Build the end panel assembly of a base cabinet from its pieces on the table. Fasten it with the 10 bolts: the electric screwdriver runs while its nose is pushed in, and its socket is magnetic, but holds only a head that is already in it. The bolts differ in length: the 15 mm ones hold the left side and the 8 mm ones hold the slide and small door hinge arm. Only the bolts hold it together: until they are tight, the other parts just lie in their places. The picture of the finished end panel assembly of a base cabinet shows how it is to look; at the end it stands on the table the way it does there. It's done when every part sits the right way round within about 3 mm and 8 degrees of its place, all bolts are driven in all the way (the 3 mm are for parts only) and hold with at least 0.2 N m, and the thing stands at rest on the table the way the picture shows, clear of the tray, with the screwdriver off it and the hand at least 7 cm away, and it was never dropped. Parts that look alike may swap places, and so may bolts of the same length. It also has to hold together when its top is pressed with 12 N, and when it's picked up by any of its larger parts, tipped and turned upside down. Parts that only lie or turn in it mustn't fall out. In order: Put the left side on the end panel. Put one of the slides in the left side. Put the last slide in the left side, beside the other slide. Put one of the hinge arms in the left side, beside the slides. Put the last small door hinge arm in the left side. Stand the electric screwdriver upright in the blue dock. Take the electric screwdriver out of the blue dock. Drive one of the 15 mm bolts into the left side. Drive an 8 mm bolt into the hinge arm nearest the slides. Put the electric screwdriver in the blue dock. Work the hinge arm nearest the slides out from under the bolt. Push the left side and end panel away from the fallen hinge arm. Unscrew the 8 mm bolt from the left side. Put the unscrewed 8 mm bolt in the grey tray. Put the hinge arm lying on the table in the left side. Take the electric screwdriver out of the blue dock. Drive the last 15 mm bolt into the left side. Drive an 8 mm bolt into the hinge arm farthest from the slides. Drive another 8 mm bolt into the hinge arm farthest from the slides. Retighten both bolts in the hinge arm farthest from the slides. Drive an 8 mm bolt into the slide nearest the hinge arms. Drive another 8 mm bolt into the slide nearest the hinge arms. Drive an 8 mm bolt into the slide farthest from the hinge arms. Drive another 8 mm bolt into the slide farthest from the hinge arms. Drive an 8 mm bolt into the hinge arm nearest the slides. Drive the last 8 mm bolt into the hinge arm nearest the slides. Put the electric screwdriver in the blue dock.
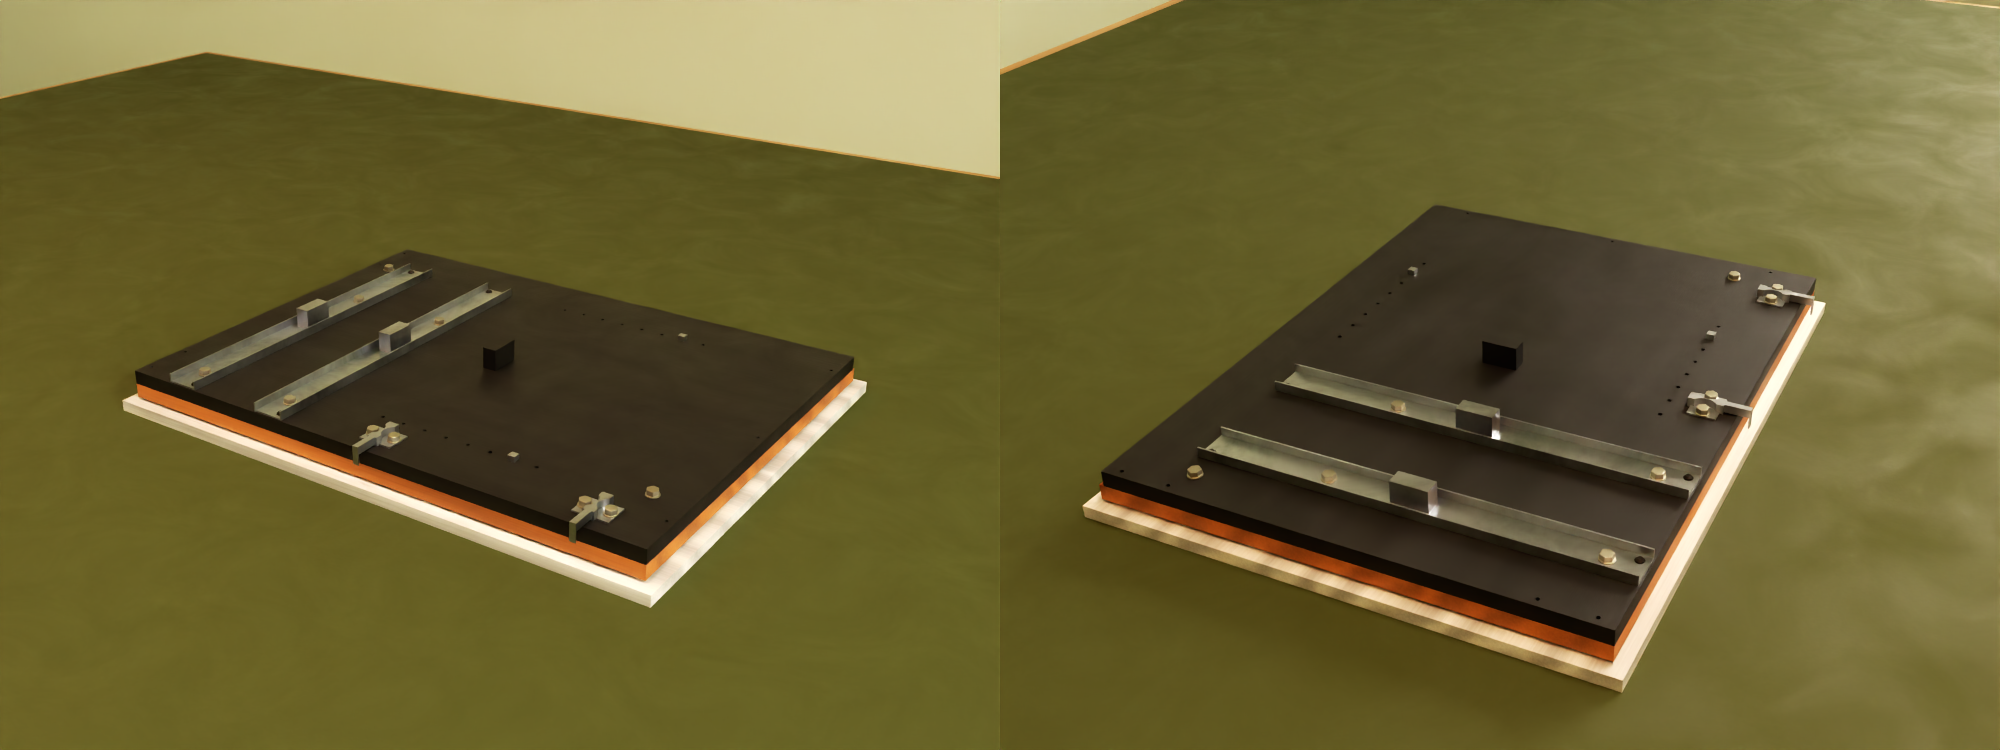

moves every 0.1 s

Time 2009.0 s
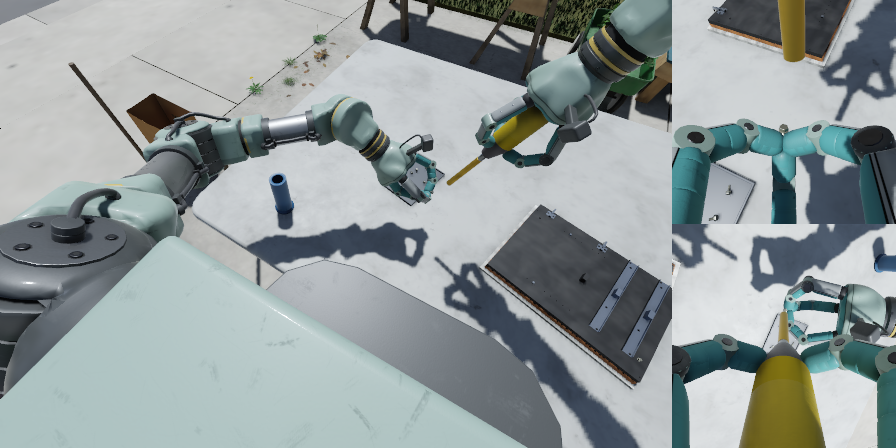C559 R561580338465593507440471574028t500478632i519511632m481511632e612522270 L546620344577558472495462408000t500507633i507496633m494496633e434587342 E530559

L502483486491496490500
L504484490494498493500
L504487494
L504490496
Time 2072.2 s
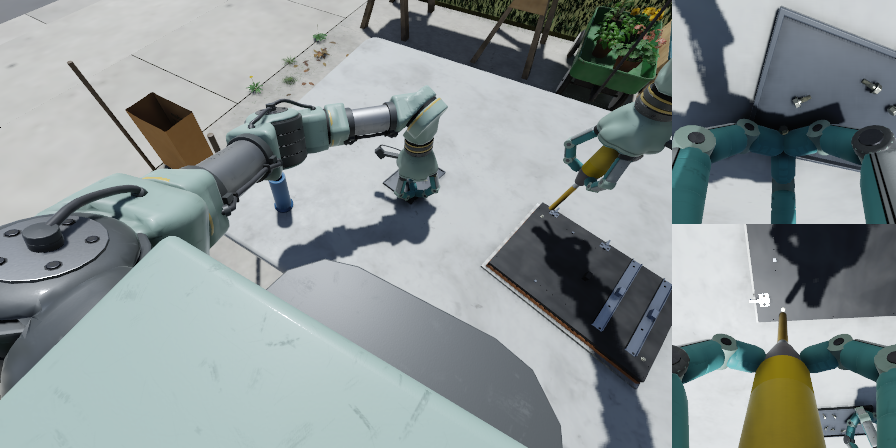C559 R618605345502600498402501483028t500477631i519510632m481511632e607531276 L546645364515599492496509600000t500507633i507496633m494496633e471582344 E530559

Rt501520485
Rt501520486
R496496498500497500500t501520486 L499498499
R493494497501494501500t501520485 L499497499
R485491496502486502500t501521485 L499493499
R477488495502479503500t501521485 L499488499
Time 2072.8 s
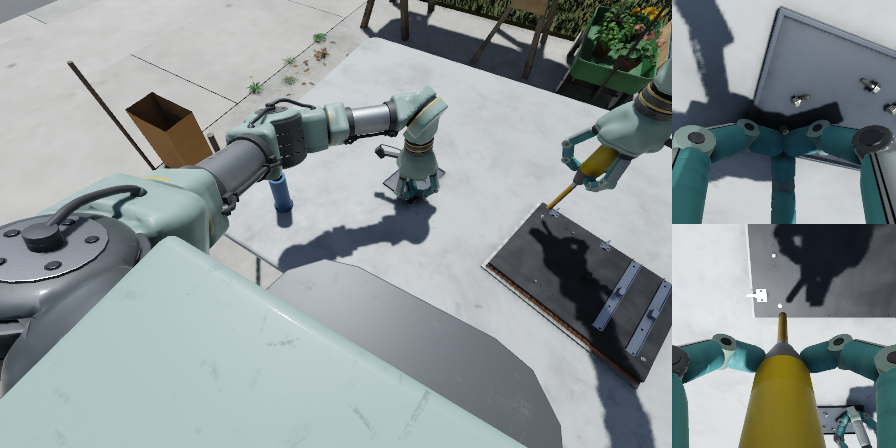C559 R616604344501600499403500475028t500477632i519510632m481511632e608530276 L546645364515599492496509600000t500507633i507496633m494496633e471581344 E530559

R467483494503469505500 L499480498i495504497
R459479493504460506500t501520486 L500472498500501500500
R453476492506453507500t501520486 L500466497500504498500
R450475490507449507500t501520485 L500462496501509497500i495504496
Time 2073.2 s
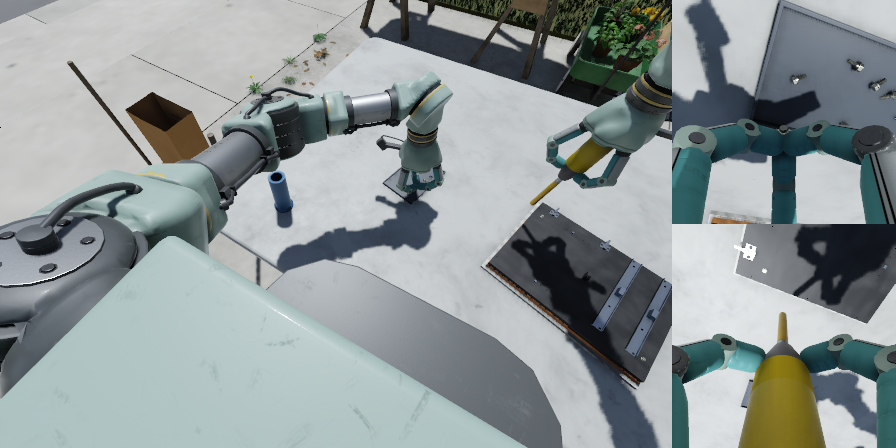C559 R604599343494600502421497439028t500477632i519510632m481511632e610526272 L546637364515598492497509600000t500507633i507496633m494496632e470578346 E530559

R448475489508448506500t501521485 L498463494502517494500
R447474490510447506500t501521485 L497466492503526490500
R446474490511447505500t501520486 L496474489505536486500
R446473491512447505500t501520486 L496481488508545482500
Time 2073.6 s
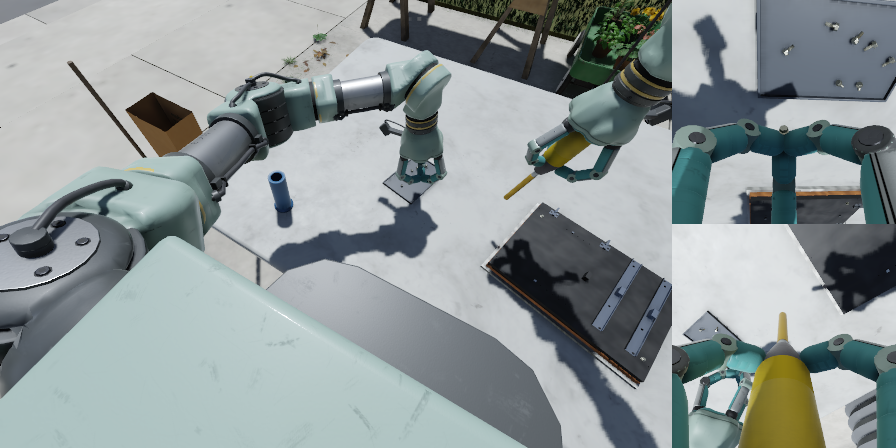C559 R588592341486599507466501406028t500477632i519510632m481511632e613522268 L546628362523597490525504597000t500507633i507496633m494496632e465573349 E530559

R447473490513448504500t501520485 L497488486511552479500
R448473490514448504500t501521485 L497492485514555476500
R449473490515449503500t501521485 L497493484516556475500
R451474491515450502500t501520485 L497493484518555474500
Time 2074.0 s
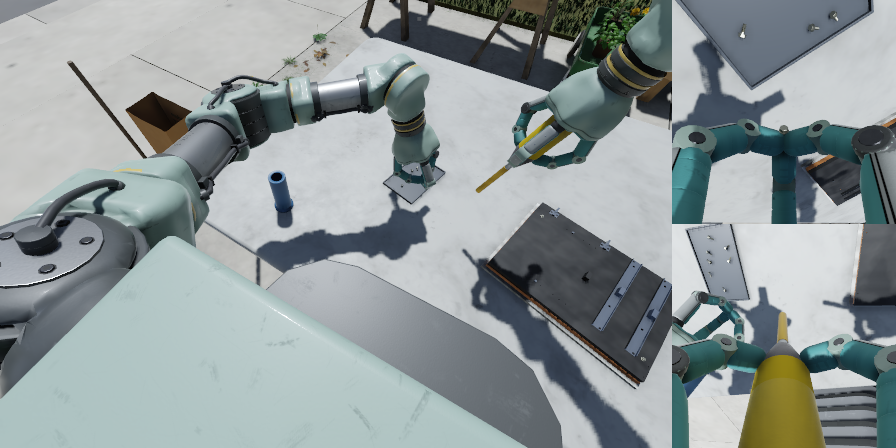C559 R572584338477597511519515403028t500477632i519510632m481511632e613519267 L546625357539591486571480567000t500507633i507496633m494496632e456575349 E530559

R455477492514455502500 L497493484521554473500
R461481494513461501500t501520485 L497494484524553472500
R470485495510470501500t501521485 L497494484527552471500e472515492
R478489496508478501500t501521485 L497493483529550471500
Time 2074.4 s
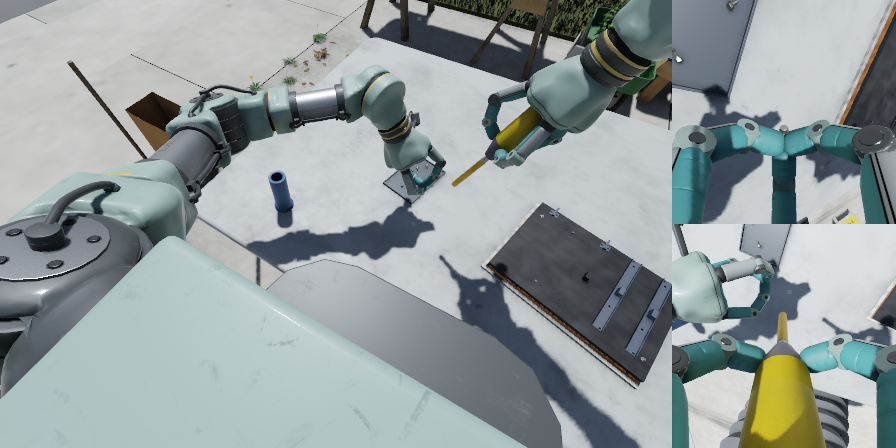C559 R561579337471595513555527421028t500477631i519510632m481511632e613518267 L546624353555581481584447513000t500507633i507496633m494496632e447578348 E530559

R487492497505487501500t501520485 L497493483531548470500
Rt501520485 L497493483533546470500
Rt501520485 L497494484535544469500
Rt501521485 L498494484537542468500
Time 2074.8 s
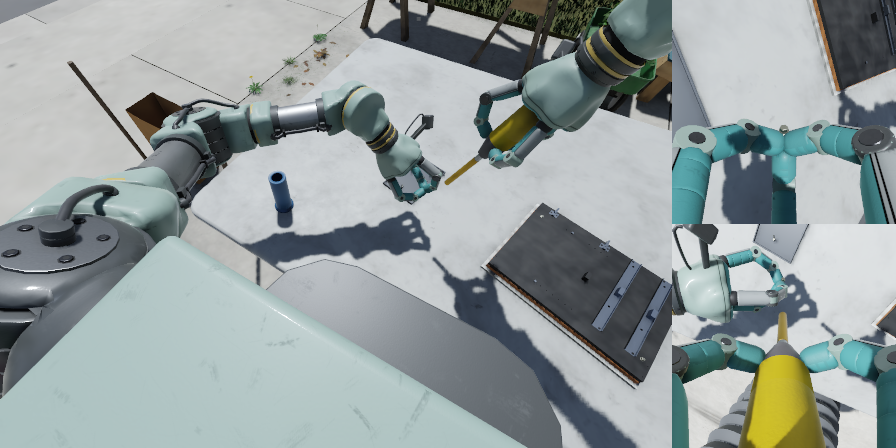C559 R558578337470594514561530426028t500477631i519510632m481511632e612518267 L546622348568569477556430456000t500507633i507496633m494496632e438582345 E530559

Rt501521485 L498493485537539468500
Rt501521485 L499492484537536469500i495503496
Rt501520485 L500489486533530473500
Rt501520485 L502486487528524477500
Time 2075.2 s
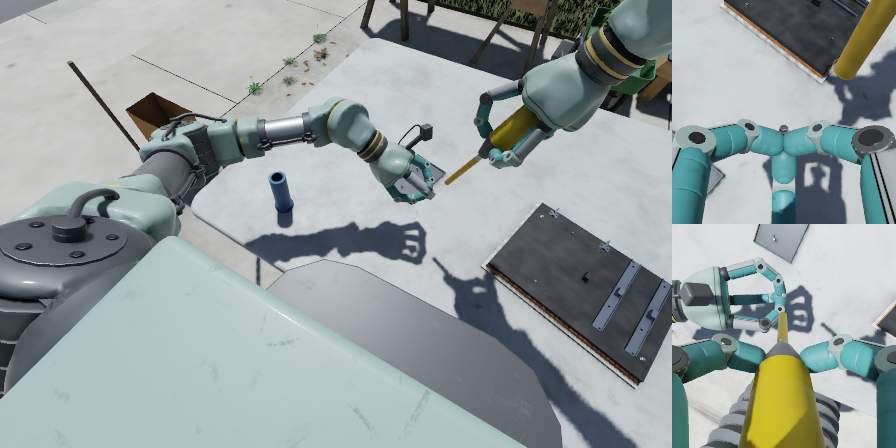C559 R558578337469594514561530426028t500477631i519510632m481511632e613518267 L546619344579555473512443419000t500507633i507496633m494496632e432586341 E530559

Rt501520485 L504483490521517483500
Rt501521485 L504483492514511489500
Rt501521485 L504484494508506494500
Rt501521485 L503487496504503497500
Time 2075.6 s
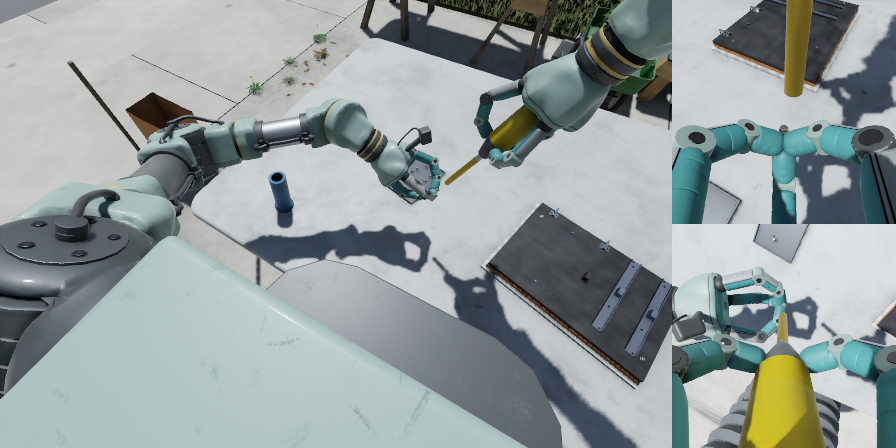C559 R558578337469594514561530426028t500477631i519511632m481511632e613518267 L547615342581550471495456410000t500507633i507496633m494496632e431587341 E530559

Rt501520485 L502491497
Rt501520485
Rt501520485
Rt501521485
Rt501521485 L500498498
Rt501521485
Rt501520485
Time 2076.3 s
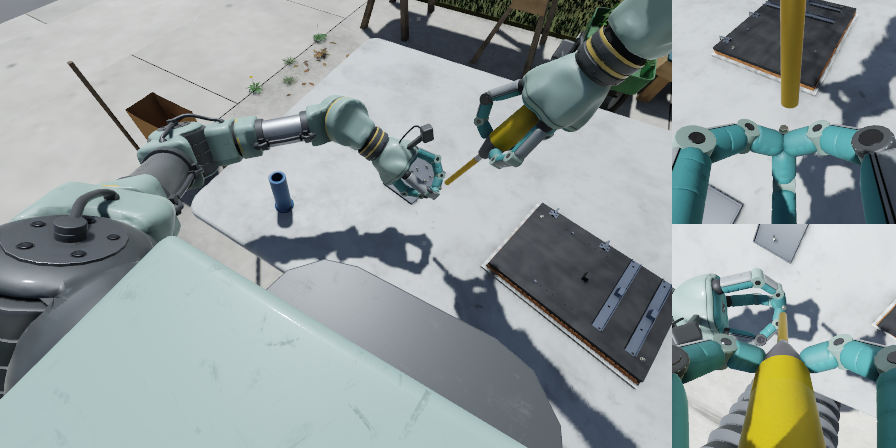C559 R558578337469594514561530426028t500477631i519510632m481511632e613518267 L548613342582550471494457410000t500507633i507496633m494496632e431587341 E530559

Rt501520485
Rt501520485
Rt501521485
Rt501521485
Rt501521485
Rt501520485
Rt501520485
Rt501520485
Rt501521485
Rt501521485
Rt501521485
Rt501520485
Rt501520485
Rt501520485
Rt501521485
Rt501521485
Rt501521485
Rt501520485
Rt501520485i474482473
Rt501520485
Rt501521485
Rt501521485
Rt501521485
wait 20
L500498499
L501497498
L501495498
R500498499500499500500 L501492497501500499500
L501489497
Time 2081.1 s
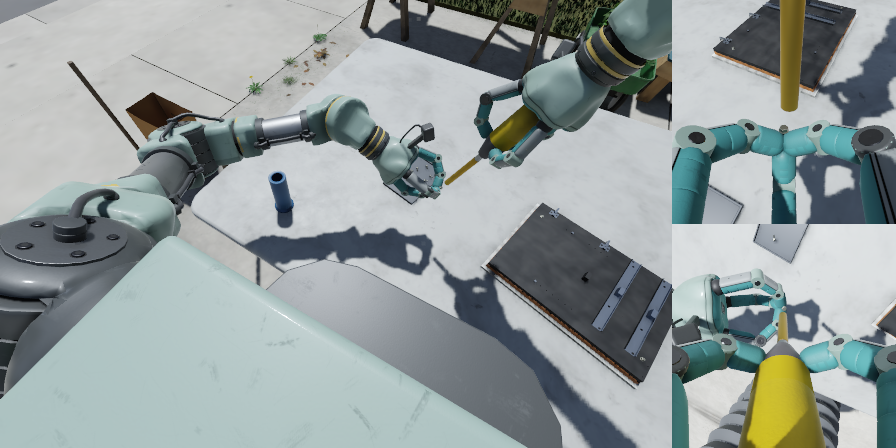C559 R558578337469594514561530426028t500477631i519510632m481511632e613518267 L548612341582550471494457410000t500507633i507496633m494496632e432586341 E530559

R500498498 L501488496501501498500
L502488496
L502490496
R500497498502496499500 L502490497500500499500
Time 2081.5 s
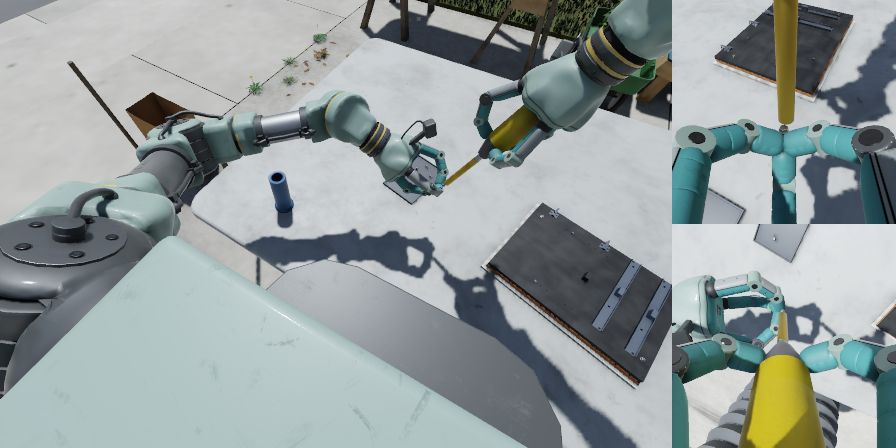C559 R558578337469594513561530427028t500477631i519510632m481511632e613518268 L548610341582549471493458410000t500507633i507496633m494496632e432586342 E530559

R500497498505485498500
R500497498510472496500 L501494498
R500498499515456494500 L500496498
R500498499516451494500 L500496498
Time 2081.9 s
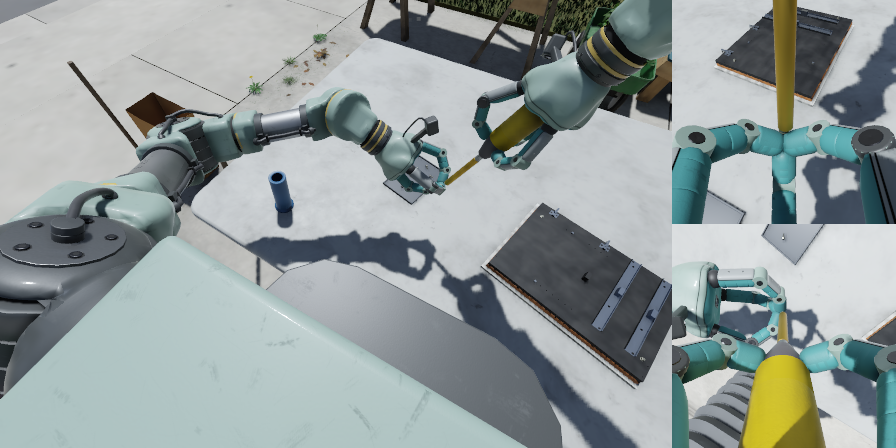C559 R558578336469594514577533445028t500477631i519510632m481511632e613519267 L549608340583548471493457410000t500507633i507496633m494496632e432585342 E530559

R500498499512464495500t501520486
R500498499504488498500t501520486
R499498498494519502500t501520485
R499498498486543506500t501521485 L501498498
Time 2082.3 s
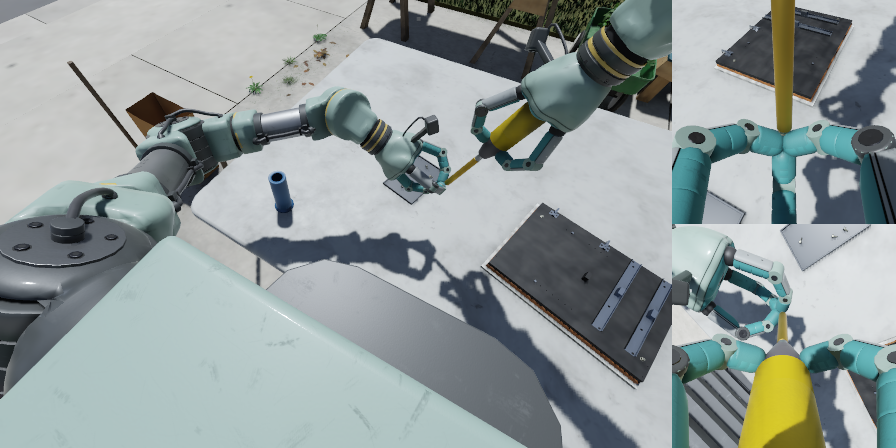C559 R558578337469594514588534467028t500477631i519510632m481511632e613519267 L549607340583548471493457410000t500507633i507496633m494496632e432585342 E530559

R499498498481558508500t501521485
R500498498479565508500t501520485e496496502
R500498498478567508500
R500498498479564508500 L500497499
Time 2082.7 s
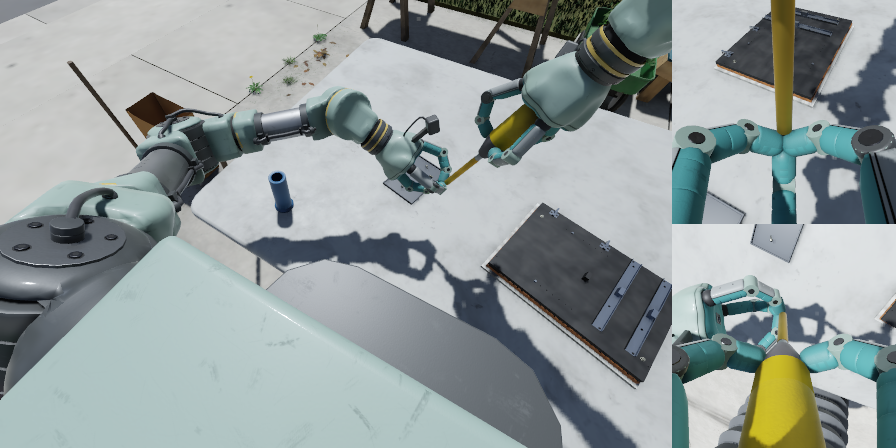C559 R558578337470594513548527417028t500477631i519510632m481511632e612518268 L549607340583548471493457410000t500507633i507496633m494496632e432585342 E530559

R500498499484549506500t501521485
Rt501521485 L500497499
R500498499499503500500t501520486
R500499498505484498500t501520486
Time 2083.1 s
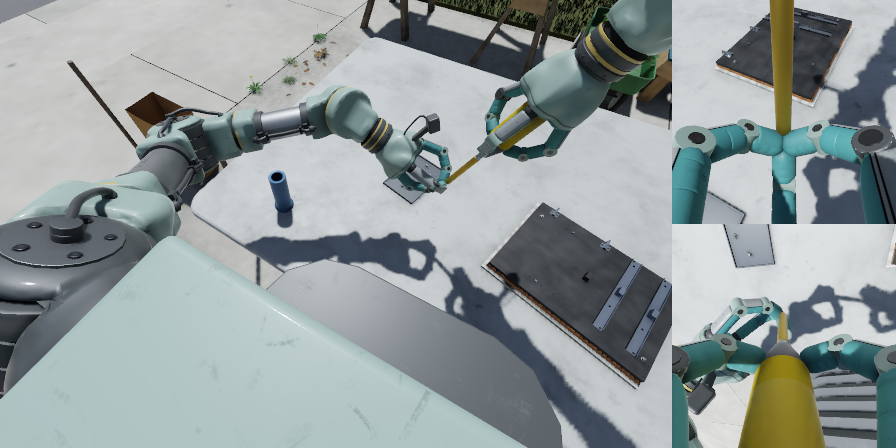C559 R559577337470595513510516402028t500477631i519510632m481511632e612517268 L549607340583548471493457410000t500507633i507496633m494496632e432585342 E530559

R500499498510471496500t501520486
R500499498512465496500t501521485
R500498498512463495500
R499498498512463495500
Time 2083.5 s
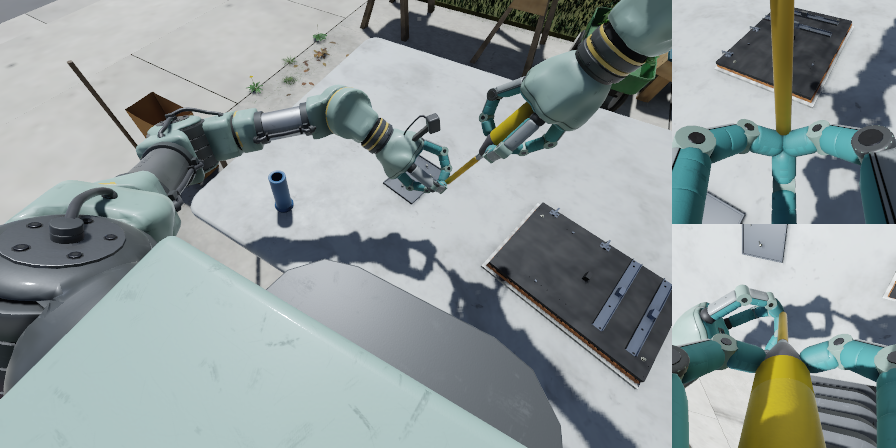C559 R558578337470594513541525412028t500477631i519510632m481511632e612518268 L549607340583548471493457410000t500507633i507496633m494496632e432585342 E530559

R499498498512463495500t501520486i474482474 L500498498
R499499499512464495500t501520486
R500498499511469496500t501521485
R501498498508476497500t501521485
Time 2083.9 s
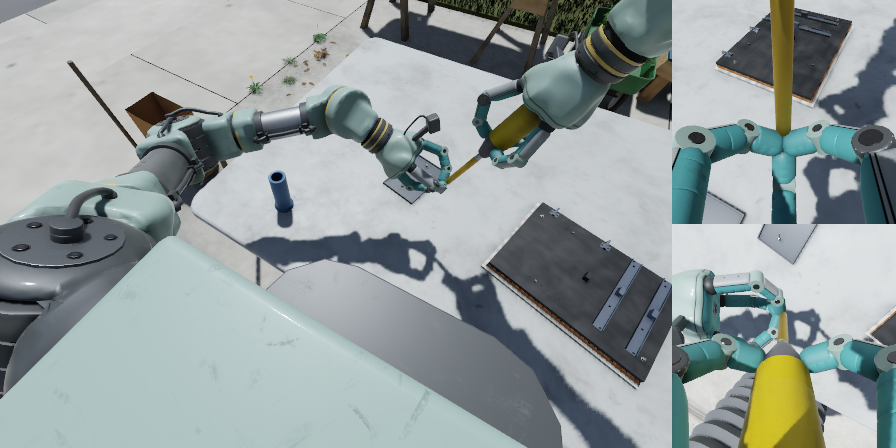C559 R558578337470594513568531434028t500477631i519511632m481511632e612518268 L549606340583548471493458410000t500507633i507496633m494496632e432585342 E530559

R501497498505485499500t501521485i474482473
Rt501520486
Rt501520486
Rt501520485
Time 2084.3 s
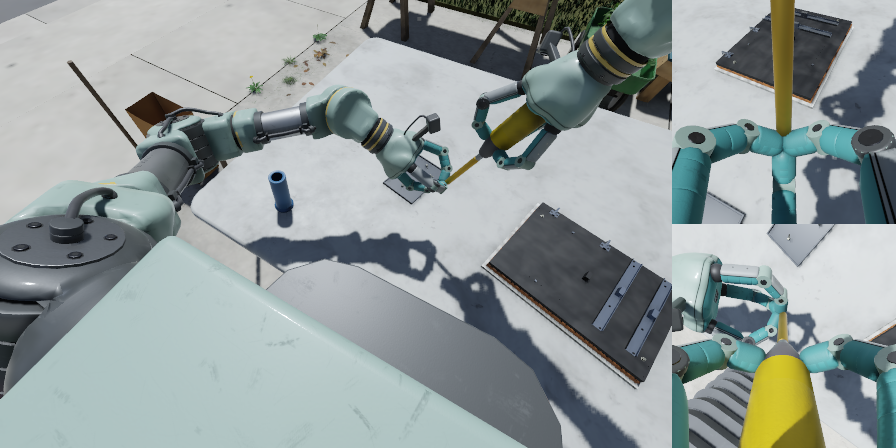C559 R558577337469594514579534448028t500477631i519510632m481511632e613519267 L549606340583548471493457410000t500507633i507496633m494496632e432585342 E530559

Rt501521485
Rt501521485
Rt501521485
Rt501520486i474482474
Rt501520486
Rt501521485 L500500499
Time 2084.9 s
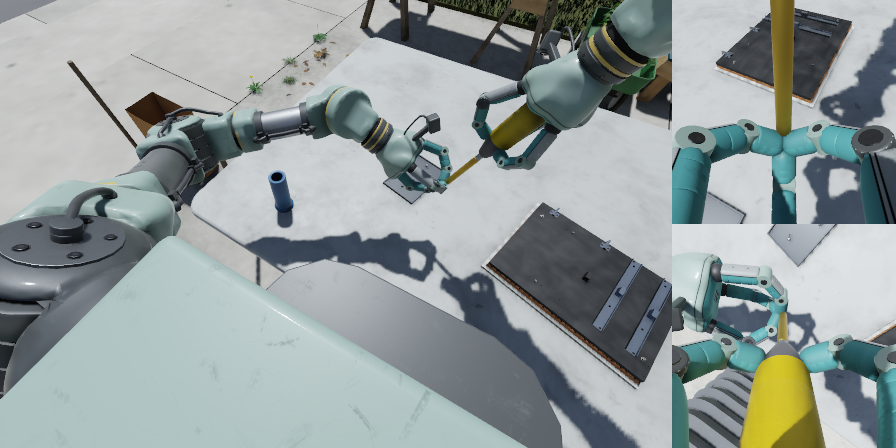C559 R558577337469594514579534449028t500477631i519510632m481511632e613519267 L549606340583548471493457410000t500507633i507496633m494496632e432585342 E530559

Rt501521485i474482473 L499502499t500497498i495503497m504502498
Rt501521485 L498504499i496502497m503502498
L497507499
Rt501520486i474482474 L496509501t500498499i497502498
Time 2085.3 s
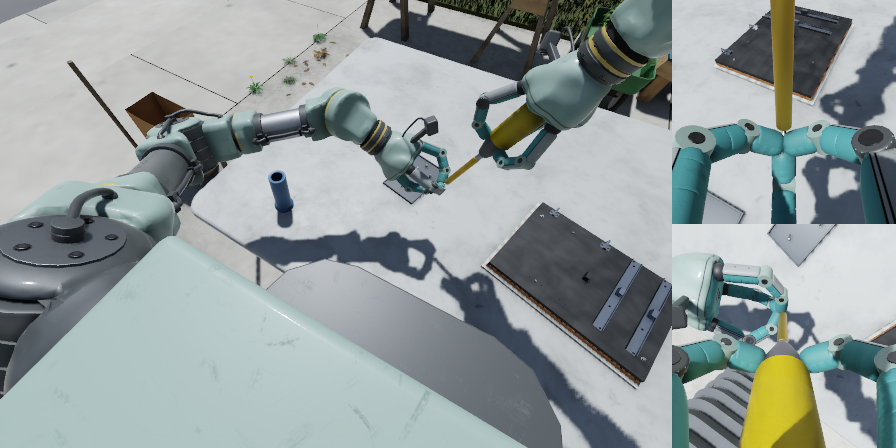C559 R558577337469594514579534449028t500477631i519511632m481511632e613519267 L548608340583548471493457410000t500507633i507496633m494496632e431585342 E530559

L496510501m502501499
Rt501520485i474482473 L496511501
Rt501521485 L496509500
Rt501521485
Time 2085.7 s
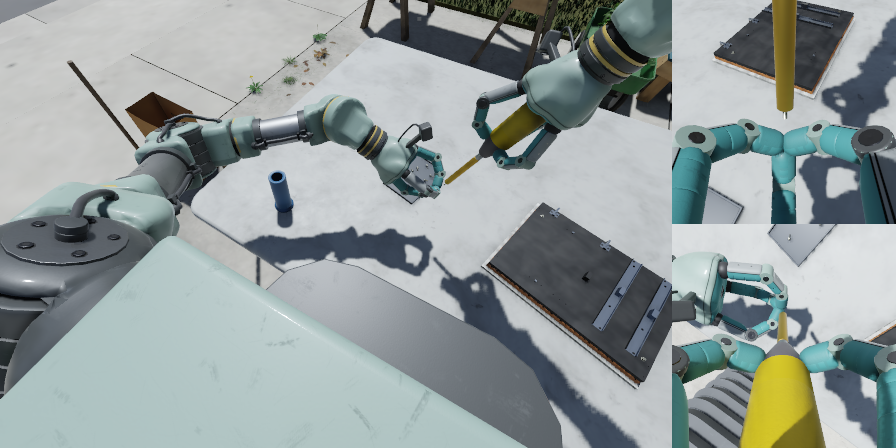C559 R558577337469594514579534449028t500477631i519510632m481511632e613519267 L547612341583548470493457410000t500507633i507496633m494496633e431587341 E530559

Rt501520485 L499502499
Rt501520486
hold
Rt501521485
Rt501521485
Rt501521485
Rt501520486
Rt501520486
Rt501520485
Rt501521485
Rt501521485
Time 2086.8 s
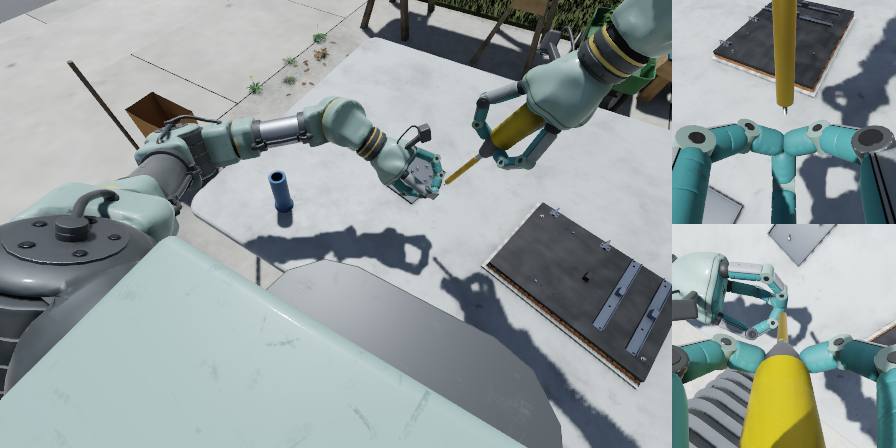C559 R558577337469594514579534449028t500477631i519510632m481511632e613519267 L547612341583548471493457410000t500507633i507496633m494496633e430587341 E530559

Rt501520485m521487484
Rt501520486
Rt501520485
Rt501521485
Rt501521485
Rt501521485
Rt501520486i474482474
Rt501520486
Rt501521485
Rt501521485i474482473
Rt501521485
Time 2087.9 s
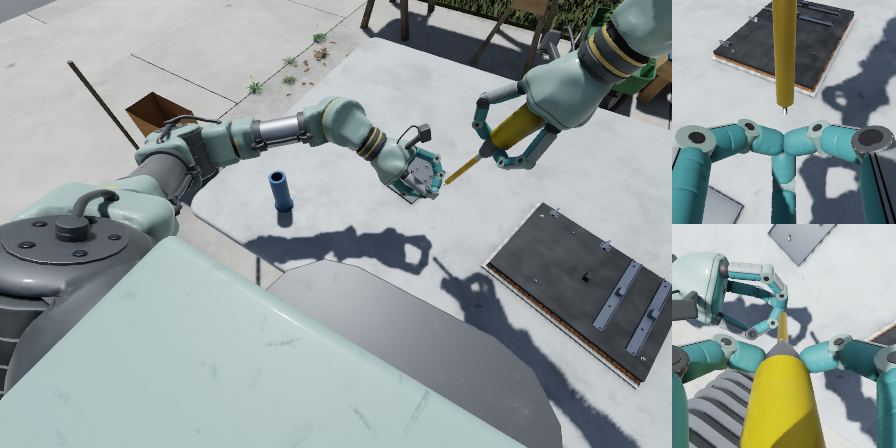C559 R558577337469594514579534449028t500477631i519511632m481511632e613519267 L547612341583548471493457410000t500507633i507496633m494496633e430587341 E530559

Rt501520486
Rt501520486i474482474
Rt501521485
Rt501521485i474482473
Rt501521485
Rt501520486i474482474
Rt501520486
Rt501521485
Rt501521485i474482473
Rt501521485
Rt501520486
Rt501520486i474482474
hold
Rt501521485
Rt501521485i474482473
Rt501521485
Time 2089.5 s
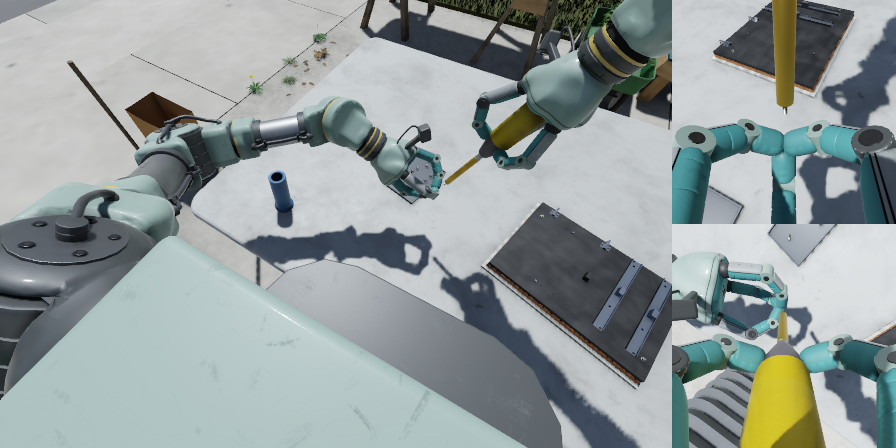C559 R558577337469594514579534449028t500477631i519511632m481511632e613519267 L547612341583548471493457410000t500507633i507496633m494496633e430587341 E530559

Rt501520486i474482474 B497500509
Rt501520486 B492501525
Rt501521485 B488502541
Rt501521485i474482473 B486502545
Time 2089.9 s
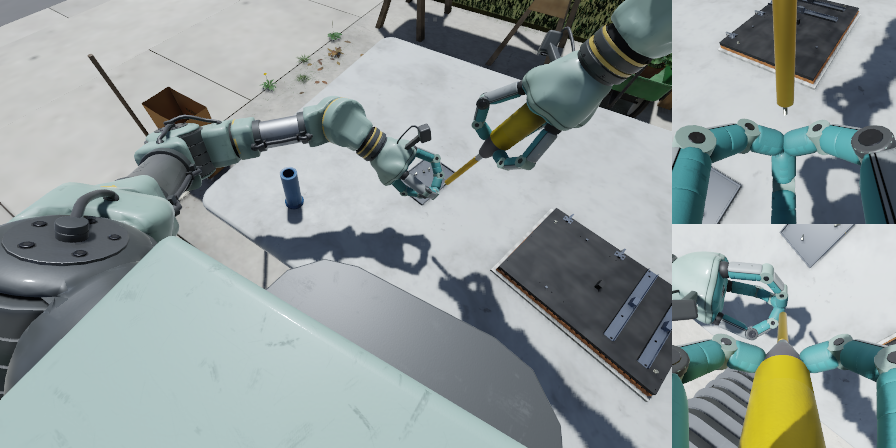C559 R555578337468594513580534450028t500477631i519511632m481511632e611519268 L544612341583548472494457410000t500507633i507496633m494496633e427587338 E530559

Rt501521485 B488501538
Rt501520486i474482474 B493501521
Rt501520486 B497501516
R505501501500500500500t501521485 B498501525
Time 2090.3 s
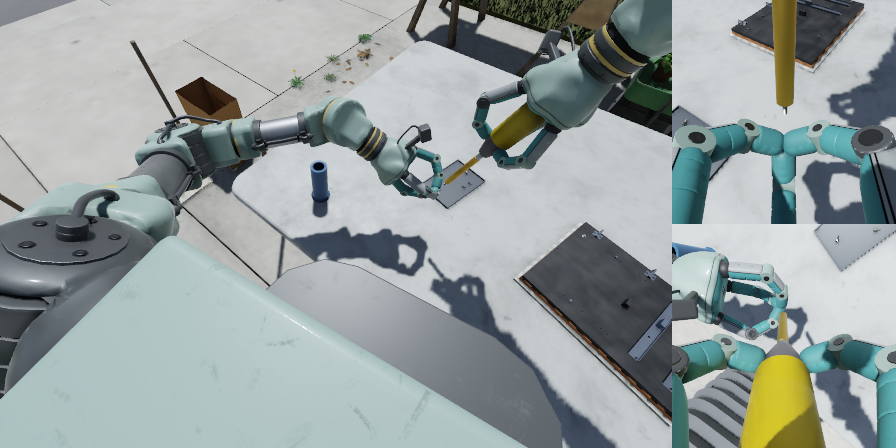C558 R562582336469594514579534449028t500477631i519510632m481511632e617524268 L551617341583548471493458410000t500507633i507496633m494496633e435592341 E530559

R501500500t501521485i474482473 B497501541
Rt501521485 B496501546
Rt501520486i474482474 L495497498 B496502538
Rt501520486 B498501520
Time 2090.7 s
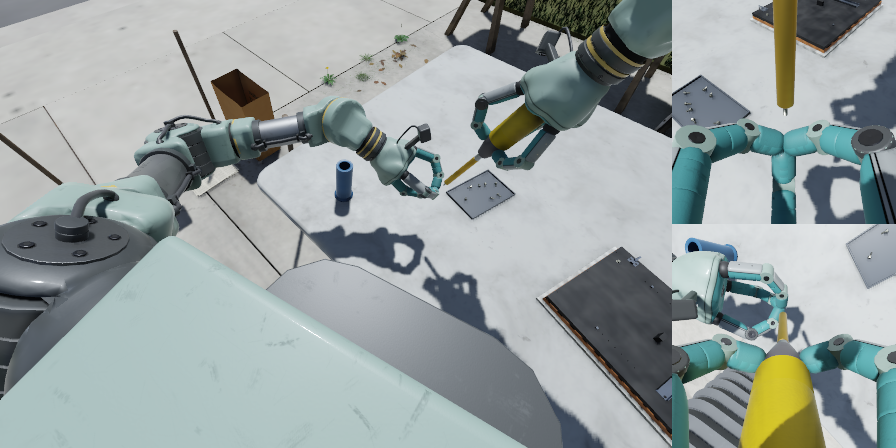C559 R555584331469594513580533449028t500477631i519511632m481511632e610525262 L544619336583548471493457410000t500507633i507496633m494496633e427593334 E530559

hold
Rt501521485i474482473
Rt501521485
Rt501521485
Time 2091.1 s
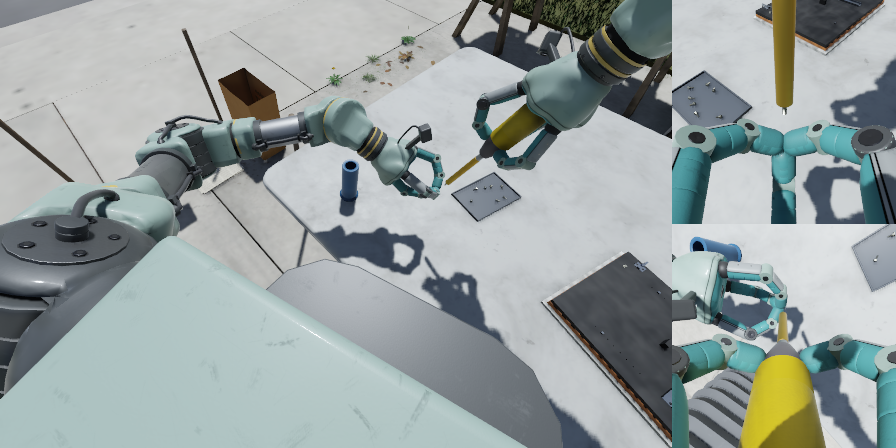C559 R558584331469594514579533448028t500477631i519511632m481511632e612525262 L547619336582548470492457410000t500507633i507496633m494496633e430593335 E530559

Rt501520486i474482474
Rt501520486
hold
Rt501521485i474482473
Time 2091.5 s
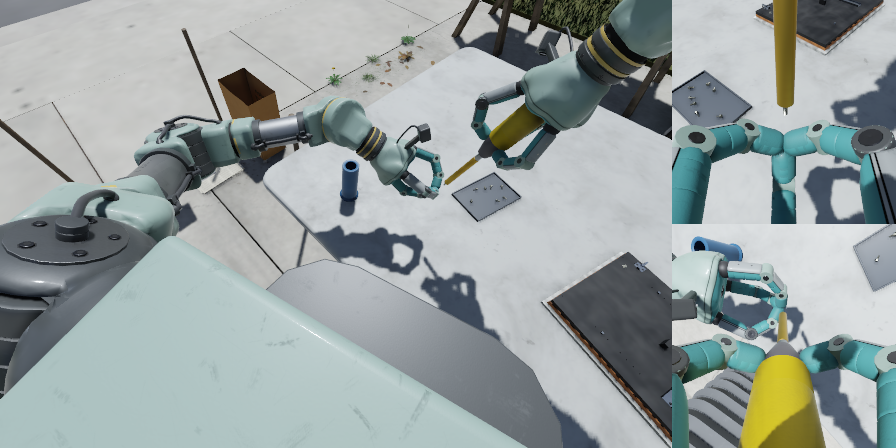C559 R557584331469594514579533449028t500477631i519510632m481511632e612525262 L546618336583548470492458410000t500507633i507496633m494496633e429593335 E530559

Rt501521485
Rt501521485
Rt501520486i474482474
Rt501520486
hold
Rt501521485i474482473
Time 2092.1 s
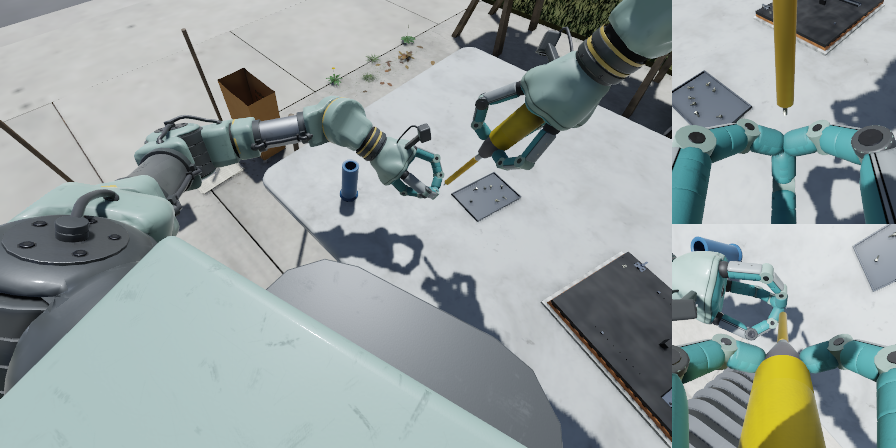C559 R557584331469594514579533449028t500477631i519510632m481511632e612525262 L546618336583548470492457410000t500507633i507496633m494496633e429593335 E530559

Rt501521485
hold
Rt501520486i474482474
Rt501520486
hold
Rt501521485i474482473 E493500
Rt501521485 E471500
E439500
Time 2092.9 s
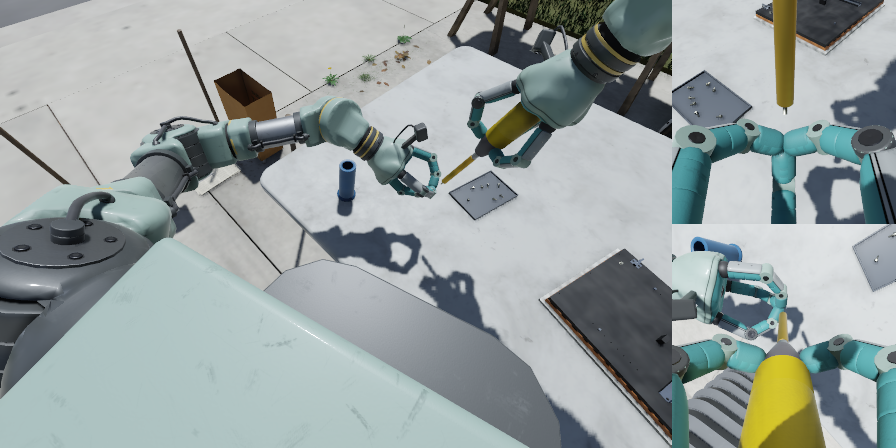C559 R556584332469594513580533449028t500477631i519511632m481511632e611525263 L545619336583548471493457410000t500507633i507496633m494496633e428593335 E528559

Rt501520486i474482474 E410500
Rt501520486 E398500
E407500
Rt501521485 E437500
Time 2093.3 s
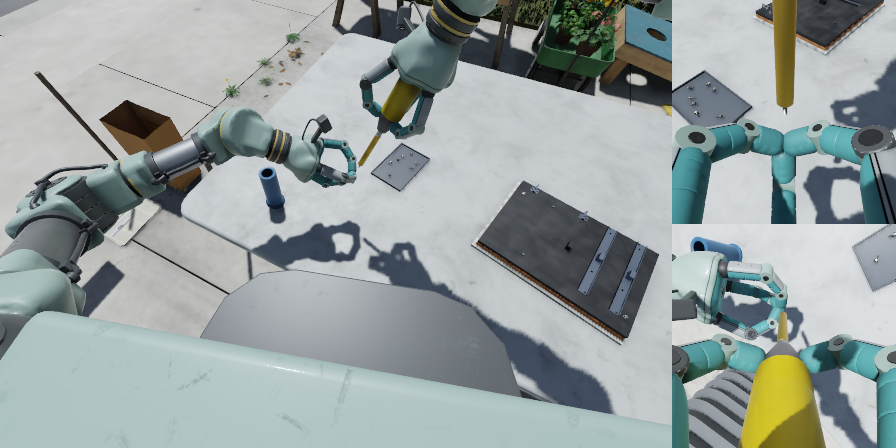C559 R522583351466594502592533479028t500477631i519510632m481511632e596524305 L509618351588548501524457413000t500507633i507496633m494496633e400592311 E507559

Rt501521485i474482473
hold
Rt501520486i474482474
Rt501520486
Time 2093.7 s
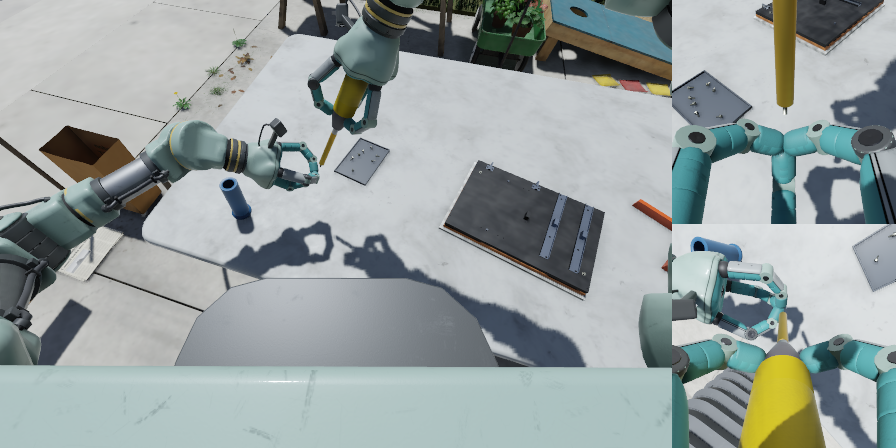C559 R503583352466594497594533494028t500477631i519511632m481511632e584524318 L491618350587548515537457418000t500507633i507496633m494496633e389593293 E500559

hold
Rt501521485
Rt501521485i474482473
hold
Rt501520486i474482474
Rt501520486
hold
Rt501521485
Rt501521485
hold
Rt501520486
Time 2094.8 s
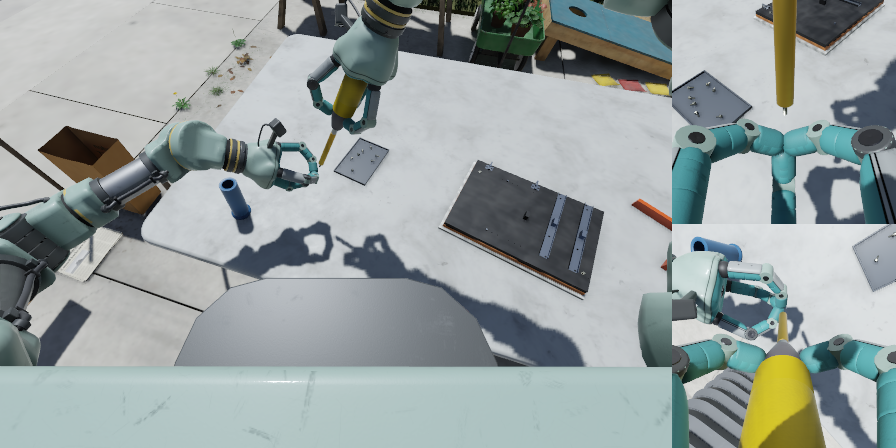C559 R502583352466594497594533494028t500477631i519511632m481511632e584524318 L490618350586548515538457418000t500507633i507496633m494496633e389593292 E500559

Rt501520486
hold
Rt501521485
Rt501521485
hold
Rt501520486
Rt501520486
hold
Rt501521485
Rt501521485
hold
Rt501520486
Rt501520486
hold
Rt501521485
Rt501521485
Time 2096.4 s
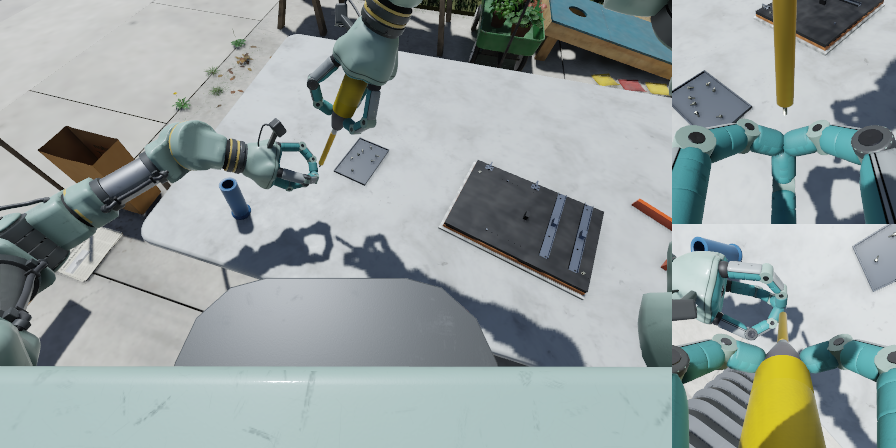C559 R502583352466594497594533494028t500477631i519511632m481511632e584524318 L490618350586548515538457418000t500507633i507496633m494496633e389593292 E500559

hold
Rt501520486
Rt501520486
hold
Rt501521485
Rt501521485
hold
Rt501520486
Rt501520486
hold
Rt501521485
Rt501521485
hold
Rt501520486
Rt501520486
hold
Rt501521485
